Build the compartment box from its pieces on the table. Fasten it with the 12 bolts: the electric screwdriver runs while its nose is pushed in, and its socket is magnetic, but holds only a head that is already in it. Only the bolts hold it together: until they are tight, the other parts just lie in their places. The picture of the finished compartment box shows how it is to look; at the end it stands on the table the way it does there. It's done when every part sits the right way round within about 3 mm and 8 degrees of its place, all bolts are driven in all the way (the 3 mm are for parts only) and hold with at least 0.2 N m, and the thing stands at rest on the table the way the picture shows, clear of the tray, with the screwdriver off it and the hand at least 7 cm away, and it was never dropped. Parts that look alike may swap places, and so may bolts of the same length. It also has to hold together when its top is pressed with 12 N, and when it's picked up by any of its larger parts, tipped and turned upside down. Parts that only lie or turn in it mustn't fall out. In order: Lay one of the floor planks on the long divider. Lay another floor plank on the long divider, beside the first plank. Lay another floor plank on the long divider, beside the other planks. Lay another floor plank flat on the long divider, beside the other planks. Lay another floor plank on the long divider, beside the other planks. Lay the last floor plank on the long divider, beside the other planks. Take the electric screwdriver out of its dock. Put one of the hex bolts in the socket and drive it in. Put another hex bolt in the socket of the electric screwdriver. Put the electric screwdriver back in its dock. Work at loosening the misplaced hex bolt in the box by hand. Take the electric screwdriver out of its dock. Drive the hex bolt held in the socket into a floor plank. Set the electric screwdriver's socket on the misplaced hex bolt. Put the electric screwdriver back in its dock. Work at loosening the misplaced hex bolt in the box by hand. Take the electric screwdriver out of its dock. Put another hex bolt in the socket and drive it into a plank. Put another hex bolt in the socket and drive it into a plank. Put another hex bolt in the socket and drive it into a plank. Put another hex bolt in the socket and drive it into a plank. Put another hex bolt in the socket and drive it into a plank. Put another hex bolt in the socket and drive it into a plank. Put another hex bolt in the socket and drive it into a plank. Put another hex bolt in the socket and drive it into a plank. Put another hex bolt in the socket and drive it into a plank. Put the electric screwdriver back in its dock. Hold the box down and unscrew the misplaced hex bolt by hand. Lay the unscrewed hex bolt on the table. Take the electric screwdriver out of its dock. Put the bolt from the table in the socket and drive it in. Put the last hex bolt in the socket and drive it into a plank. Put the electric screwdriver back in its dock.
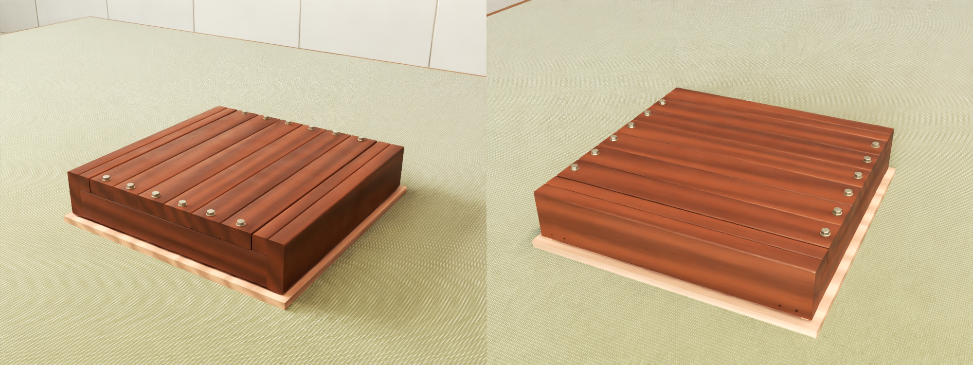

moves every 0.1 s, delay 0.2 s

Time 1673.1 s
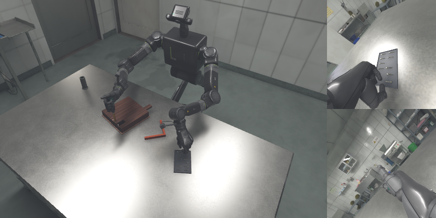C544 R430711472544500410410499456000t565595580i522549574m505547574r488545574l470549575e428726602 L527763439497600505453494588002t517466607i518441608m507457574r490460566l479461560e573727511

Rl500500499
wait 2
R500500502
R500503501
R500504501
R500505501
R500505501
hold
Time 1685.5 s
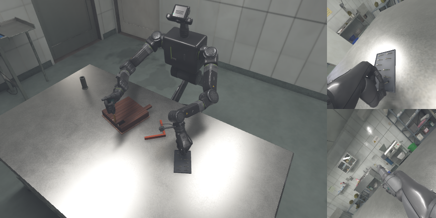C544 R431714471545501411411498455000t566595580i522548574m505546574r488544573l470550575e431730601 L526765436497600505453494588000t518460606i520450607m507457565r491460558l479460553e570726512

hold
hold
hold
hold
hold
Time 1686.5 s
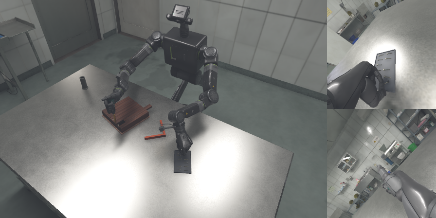C544 R431714471545501411411498455000t566595580i522548574m505546574r488544573l470550575e431730601 L526765436497600505453494588000t518460606i520450607m507456564r490458557l478459552e570726512

hold
hold
hold
hold
hold
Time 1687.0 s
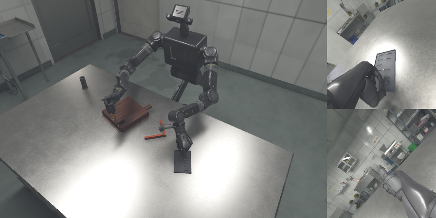C544 R431714471545501411411498455000t566595580i522548574m505546574r488544573l470550575e431730601 L526765436497600505453494588000t518460606i520450607m507456564r490458557l478459552e570726512

hold
hold
hold
hold
hold
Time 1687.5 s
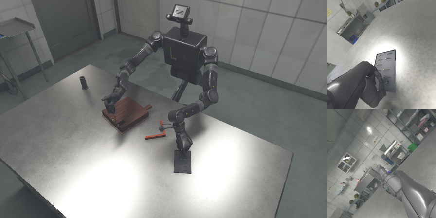C544 R431714471545501411411498455000t566595580i522548574m505546574r488544573l470550575e431730601 L526765436497600505453494588000t518460606i520450607m507456564r490458557l478459552e570726512

hold
hold
hold
hold
hold
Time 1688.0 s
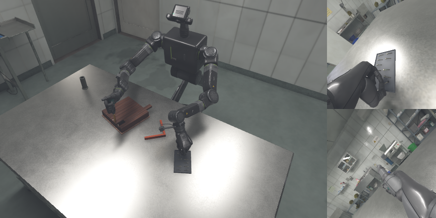C544 R431714471545501411411498455000t566595580i522548574m505546574r488544573l470550575e431730601 L526765436497600505453494588000t518460606i520450607m507456564r490458557l478459552e570726512

hold
hold
hold
hold
R499503502
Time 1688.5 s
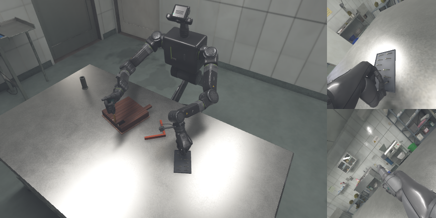C544 R431714471545501411411498455000t566595580i522548574m505546574r488544573l470550575e431730601 L526765436497600505453494588000t518460606i520450607m507456564r490458557l478459552e570726512

R499495502
R499484501
R499474501m500500497
R501463502
R501467502
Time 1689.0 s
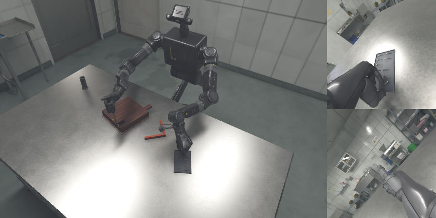C544 R430713471544501410410499456000t565595580i522548574m505546574r488544573l470550575e430729601 L525766436498600505453494588000t518460606i520450607m507456564r490458557l478459552e570726512

R501475501e494482497
R500484501
R500491501
R500495502
L500498502
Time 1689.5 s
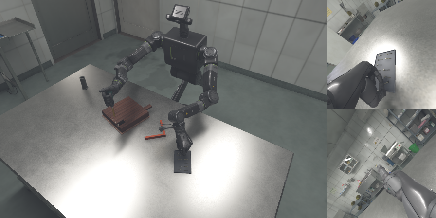C544 R431699471544499410410499456000t565595580i522548574m505546574r488544573l470550575e427721600 L526766436497600505453494588000t518460606i520450607m507456564r490458557l478459552e570726512

hold
hold
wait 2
L501498501r500500501
L501493502t500500499i500498499m500500502r500500502l500500502
L502487503t500505500i499492500m500501504r500501504l501501505
